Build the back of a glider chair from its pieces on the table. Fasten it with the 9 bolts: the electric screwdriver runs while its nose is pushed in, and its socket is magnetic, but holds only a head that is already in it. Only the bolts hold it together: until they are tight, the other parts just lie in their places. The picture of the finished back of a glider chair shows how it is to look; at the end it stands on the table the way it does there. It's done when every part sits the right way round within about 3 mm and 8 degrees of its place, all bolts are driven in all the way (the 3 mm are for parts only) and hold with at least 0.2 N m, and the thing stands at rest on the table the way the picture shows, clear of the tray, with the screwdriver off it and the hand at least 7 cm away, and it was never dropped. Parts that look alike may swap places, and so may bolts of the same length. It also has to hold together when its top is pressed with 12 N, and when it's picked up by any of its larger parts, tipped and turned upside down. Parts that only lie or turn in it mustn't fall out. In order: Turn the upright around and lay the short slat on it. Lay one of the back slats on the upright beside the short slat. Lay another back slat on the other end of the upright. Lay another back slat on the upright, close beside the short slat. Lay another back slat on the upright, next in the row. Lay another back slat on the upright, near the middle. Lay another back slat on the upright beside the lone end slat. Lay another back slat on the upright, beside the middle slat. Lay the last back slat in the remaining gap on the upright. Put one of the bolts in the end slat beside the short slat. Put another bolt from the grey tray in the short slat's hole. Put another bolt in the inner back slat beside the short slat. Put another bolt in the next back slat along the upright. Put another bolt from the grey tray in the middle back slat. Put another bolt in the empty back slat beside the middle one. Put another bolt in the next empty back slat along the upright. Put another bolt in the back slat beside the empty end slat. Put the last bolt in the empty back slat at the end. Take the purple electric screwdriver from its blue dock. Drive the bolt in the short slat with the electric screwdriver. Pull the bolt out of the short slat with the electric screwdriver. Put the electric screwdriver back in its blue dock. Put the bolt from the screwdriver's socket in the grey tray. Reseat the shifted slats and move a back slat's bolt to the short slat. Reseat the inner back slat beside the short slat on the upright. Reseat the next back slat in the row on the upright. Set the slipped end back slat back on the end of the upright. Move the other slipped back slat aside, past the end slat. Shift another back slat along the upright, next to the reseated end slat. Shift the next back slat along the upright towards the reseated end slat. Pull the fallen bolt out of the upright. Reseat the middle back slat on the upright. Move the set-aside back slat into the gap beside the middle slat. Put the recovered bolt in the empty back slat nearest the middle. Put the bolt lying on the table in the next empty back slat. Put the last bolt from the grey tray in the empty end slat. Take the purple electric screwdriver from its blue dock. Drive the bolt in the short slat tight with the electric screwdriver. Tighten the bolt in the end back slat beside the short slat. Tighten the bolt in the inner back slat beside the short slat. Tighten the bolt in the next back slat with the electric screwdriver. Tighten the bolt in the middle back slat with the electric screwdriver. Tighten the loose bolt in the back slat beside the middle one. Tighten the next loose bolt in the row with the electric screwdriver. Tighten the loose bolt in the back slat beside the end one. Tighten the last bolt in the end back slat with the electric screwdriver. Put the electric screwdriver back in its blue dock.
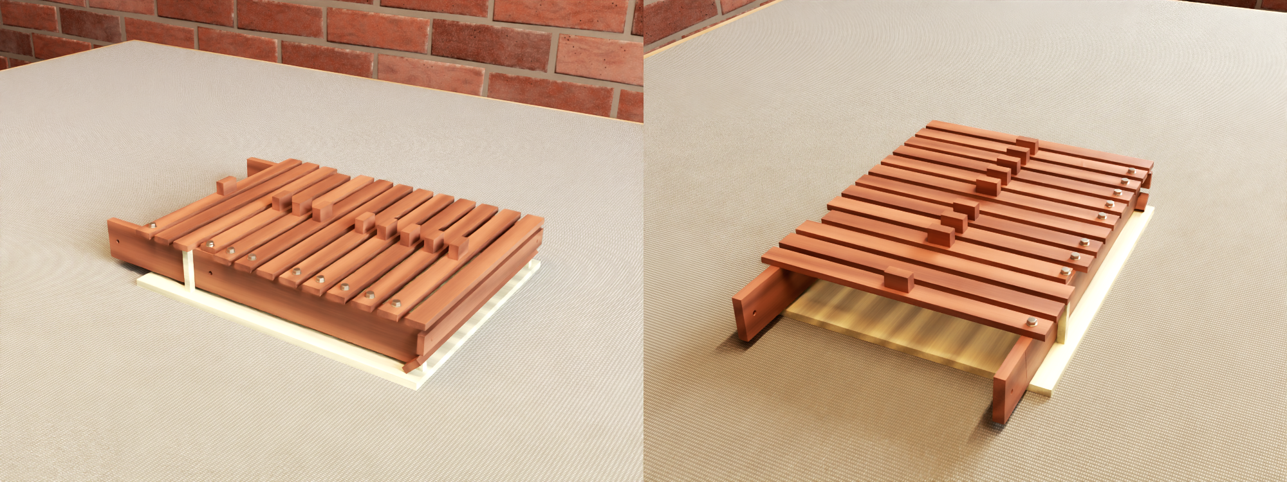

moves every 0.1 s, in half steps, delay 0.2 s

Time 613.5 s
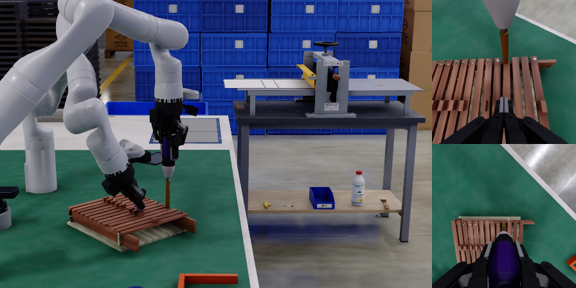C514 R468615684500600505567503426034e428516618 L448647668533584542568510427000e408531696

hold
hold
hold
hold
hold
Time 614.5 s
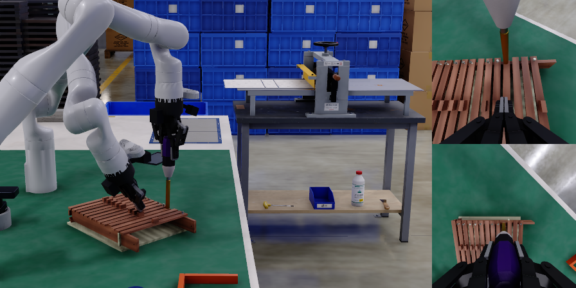C514 R468615684500600504567503426034e428516618 L448647668533584542568510427000e408531696

hold
hold
hold
hold
hold
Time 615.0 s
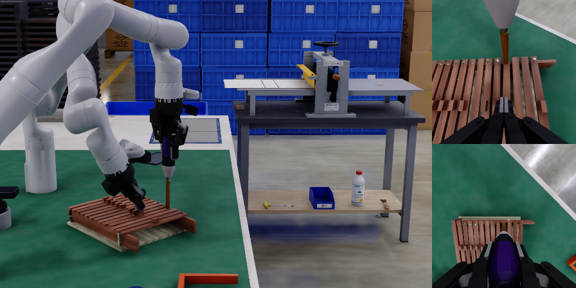C514 R468615684500600505567503426034e428516618 L448647668533584542568510427000e408531696

hold
hold
hold
hold
hold
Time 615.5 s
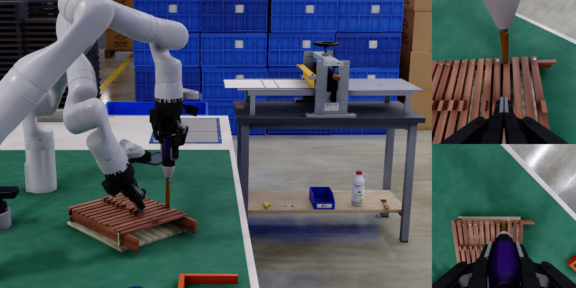C514 R468615684500600505567503426034e428516618 L448647668533584542568510427000e408531696

hold
hold
hold
hold
hold
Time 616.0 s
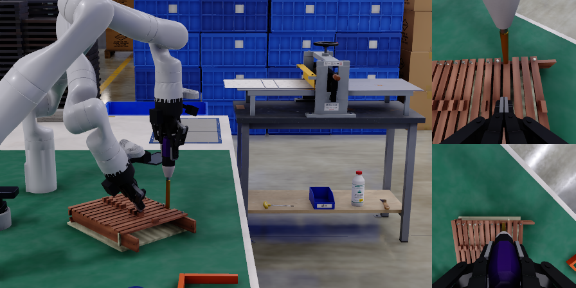C514 R468615684500600505567503426034e428516618 L448647668533584542568510427000e408531696

hold
hold
hold
hold
hold
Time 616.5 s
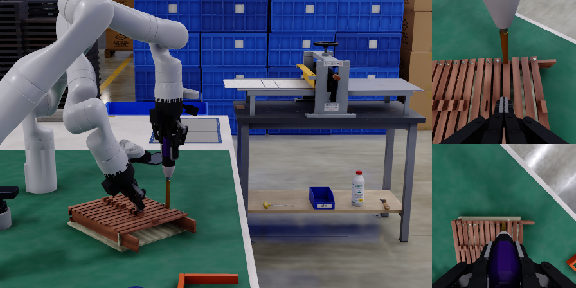C514 R468615684500600504567503426034e428516618 L448647668533585542568510427000e408531696

hold
hold
hold
hold
hold
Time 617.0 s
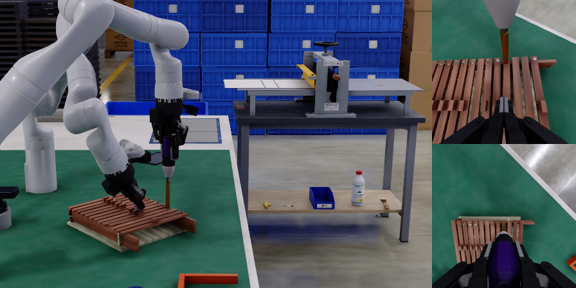C514 R468615684500600505567503426034e428516618 L448647668533585542568510427000e408531696

hold
hold
R490510499 L500508502
R490504499 L500510500
R490500499
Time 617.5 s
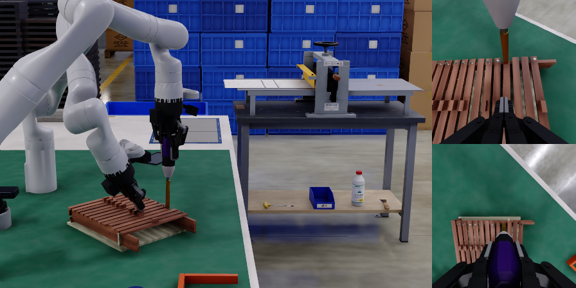C514 R468615684500600505567503426034e428516618 L448647668533585542568510427000e408531696

R490496499 L500512500
R492486499
R492470499 L500510502
R501462492494498499500 L500504502
R516462482 L502500502
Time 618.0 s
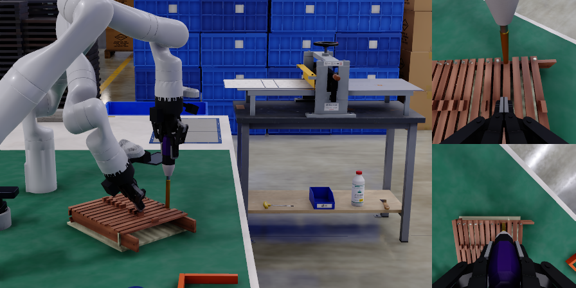C514 R468614684500600504567503426034e428516617 L448647668533584542568510427000e408531696

R529468474494500497500 L509500495
R532476469 L516504486
R528486472 L526510470
R523488477 L539510458
R514488486 L540508456
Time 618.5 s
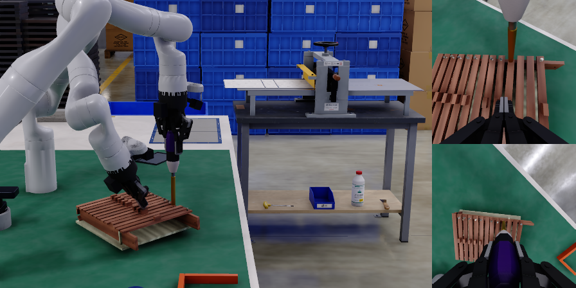C514 R471610679500600503568502427033e427515616 L451644666533585542568509427000e408531696

R503490495496500501500 L532508465
R500496498 L520514481
R500498500 L511516490
L504514499
R498500500 L502506500
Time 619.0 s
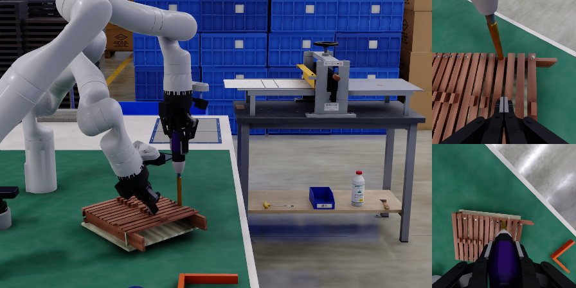C514 R475609675502600501568500426034e427515615 L458645657532585543568511428000e412541691

L500506500
L500508500
L500508500
L500510500
hold
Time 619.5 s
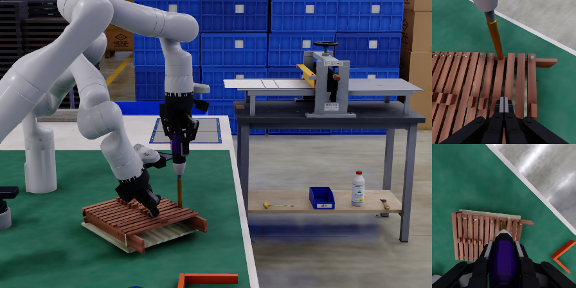C514 R475610675501600501568501426034e428516614 L459647657533585542568510427000e412542691

hold
hold
hold
hold
hold
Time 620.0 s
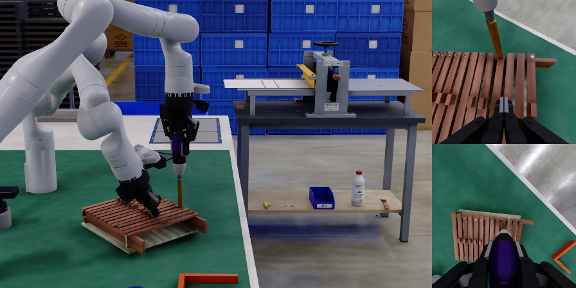C514 R475610675501600502567501426034e428516614 L459648657533584542568510427000e412542690

hold
R494496503
R496494503
hold
hold
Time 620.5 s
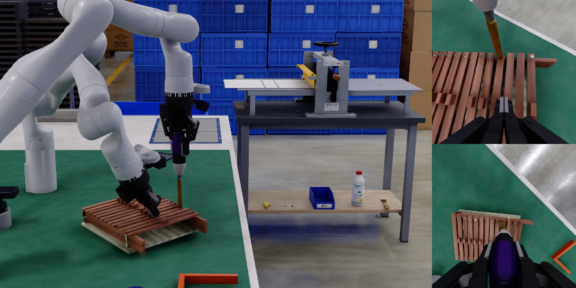C514 R475610675501600502567501426034e428516614 L459647657533584542568510427000e412542690

hold
hold
hold
hold
hold
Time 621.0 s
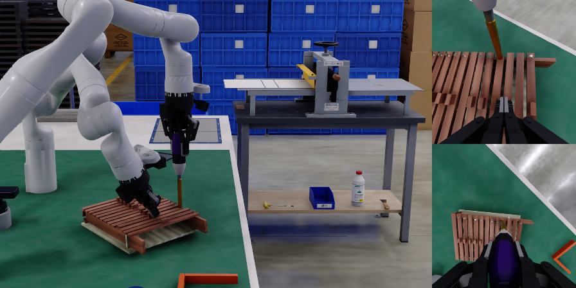C514 R475610675501600502568501426033e428516614 L459647657533584542568510427000e412542690

hold
hold
hold
hold
hold
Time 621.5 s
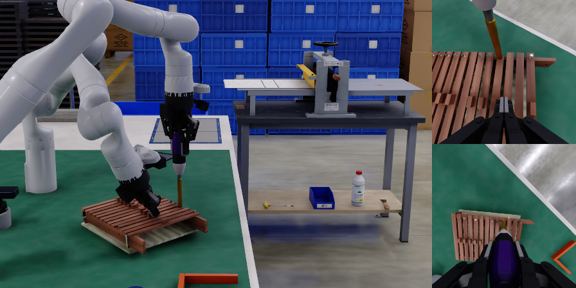C514 R475610675501600502567501426034e428516614 L459648657533584542568510427000e412542690

R496496501
hold
hold
hold
hold
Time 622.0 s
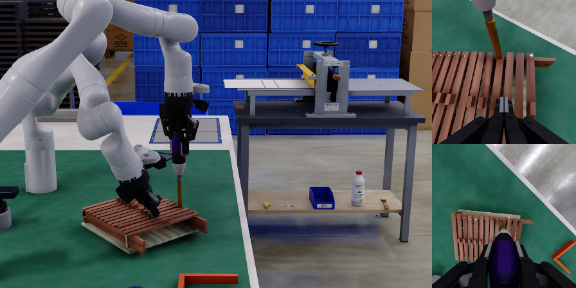C514 R475610675501600502568501426034e428516614 L459647657533584542568510427000e412542690

hold
hold
hold
hold
hold
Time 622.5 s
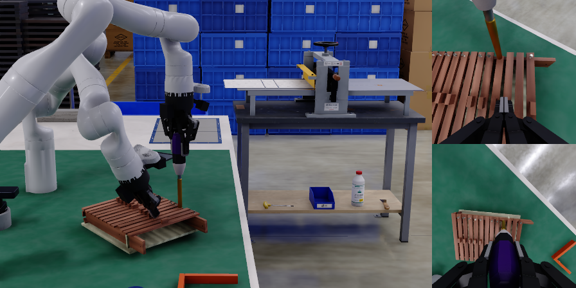C514 R475610675501600502568501426034e428516614 L459648657533584542568510427000e412542690

hold
hold
hold
hold
hold
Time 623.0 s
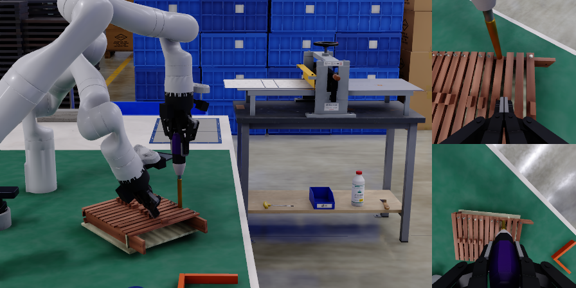C514 R475610675501600502568501426034e428516614 L459648657533584542568510427000e412542690

hold
hold
hold
hold
hold
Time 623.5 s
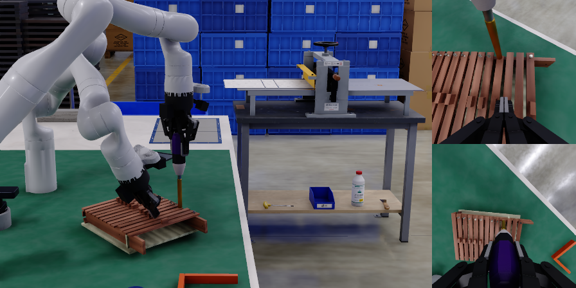C514 R475610675501600502568501426034e428516614 L459648657533585542568510427000e412542690

hold
hold
hold
hold
hold
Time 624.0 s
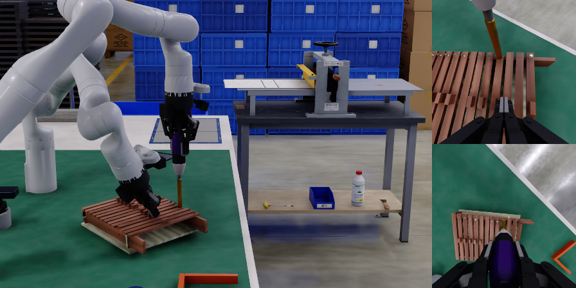C514 R475610675501600502568501426034e428516614 L459648657533584542568510427000e412542690

R496498503
hold
R496498501
hold
hold
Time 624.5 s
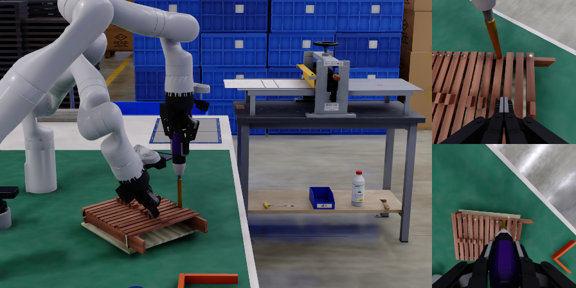C514 R475610675500600502568501426034e428516614 L459648657533585542568510427000e412542690

hold
hold
hold
hold
hold
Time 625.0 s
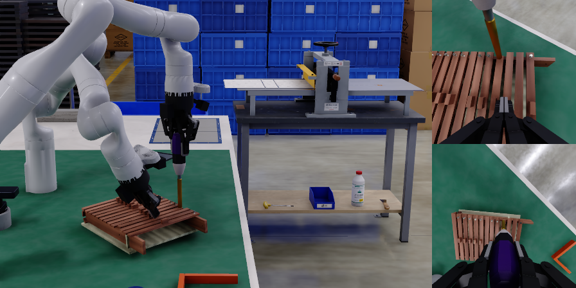C514 R475610675500600502568501426034e428516614 L459648657533585542568510427000e412542690

hold
hold
hold
hold
hold
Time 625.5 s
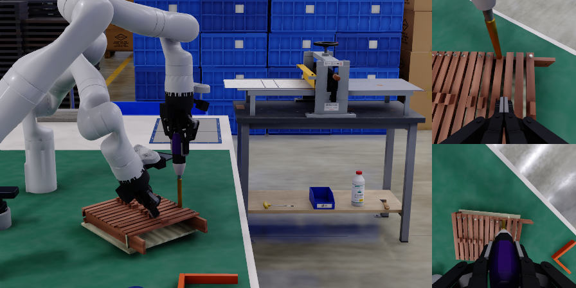C514 R475610675500600502568501426034e428516614 L459648657533584542568510427000e412542690

hold
hold
hold
hold
hold
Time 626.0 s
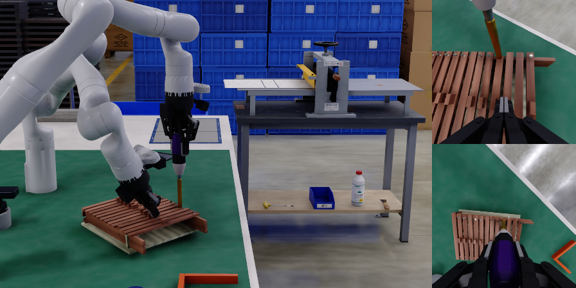C514 R475610675500600502568501426034e428516614 L459648657533585542568510427000e412542690

hold
hold
hold
hold
hold
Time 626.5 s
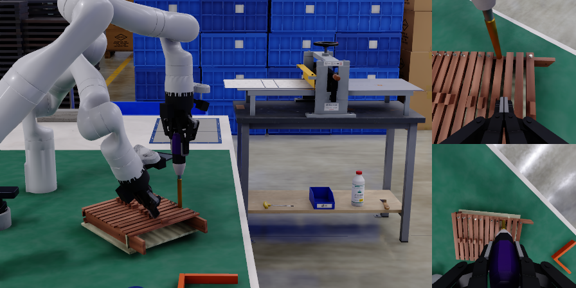C514 R475610675500600502568501426034e428516614 L459648657533584542568510427000e412542690

hold
hold
hold
hold
hold
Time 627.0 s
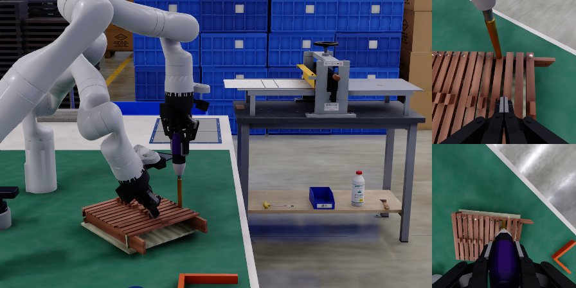C514 R475610675500600502568501426034e428516614 L459648657533585542568510427000e412542690

hold
hold
hold
hold
hold
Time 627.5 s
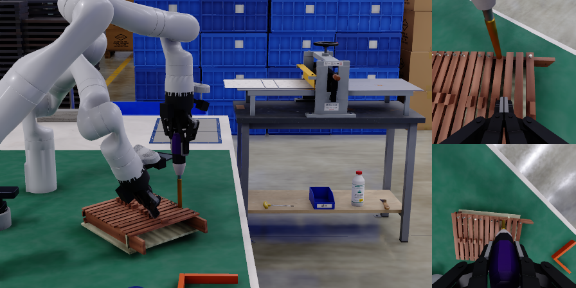C514 R475610675500600502568501426034e428516614 L459648657533585542568510427000e412542690

hold
hold
hold
hold
hold
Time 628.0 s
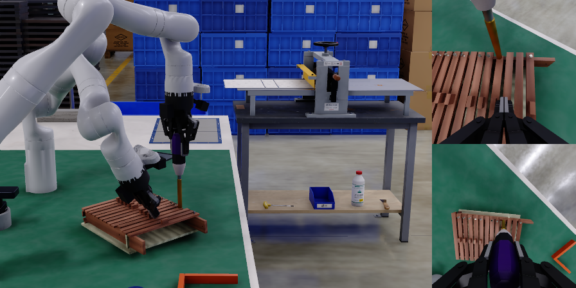C514 R475610675501600502568501426034e428516614 L459648657533585542568510427000e412542690

hold
hold
hold
hold
hold
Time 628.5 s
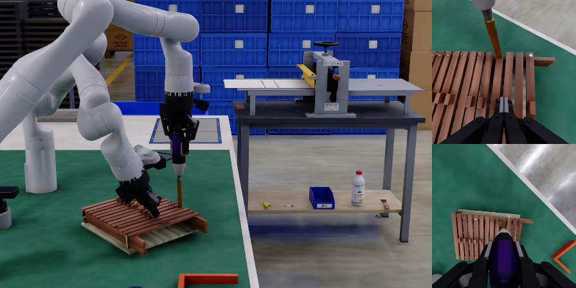C514 R475609675500600502568501426034e428516614 L459648657533585542568510427000e412542690

hold
hold
hold
hold
hold
